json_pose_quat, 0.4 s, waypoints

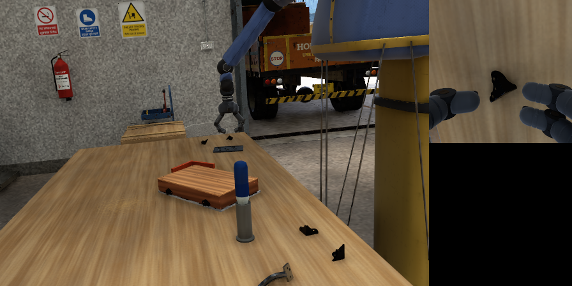R 382 -824 801, 0 0 -100, 99 -17 0, 45, tips 0 -35 159, 15 33 160, -15 33 160. Base. Camera 697 1206 1222, -11 -97 -23, -99 13 -8
{"arm": {"position": [0.382, -0.824, 0.801], "rotation": [0.001, -0.765, -0.644, -0.001], "gripper": 0.045, "thumb": [0.000, -0.035, 0.159], "index": [0.015, 0.033, 0.160], "middle": [-0.015, 0.033, 0.160]}, "base": [0.000, 0.000, 0.000]}

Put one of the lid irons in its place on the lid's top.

{"arm": {"position": [0.382, -0.824, 0.759], "rotation": [0.000, -0.771, -0.637, 0.003], "gripper": 0.037, "thumb": [0.000, -0.030, 0.159], "index": [0.015, 0.028, 0.160], "middle": [-0.015, 0.028, 0.160]}}
